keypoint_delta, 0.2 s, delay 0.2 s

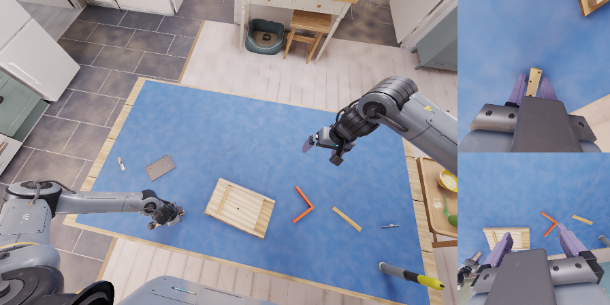R 331 583 233, 1 100 0, 98 -1 -21, 94. L -254 918 25, 1 100 0, 41 0 -91, 34. Base. Camera 933, 0 93 36, 100 0 0

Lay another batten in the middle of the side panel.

R500500500 L499500500486500531514500469
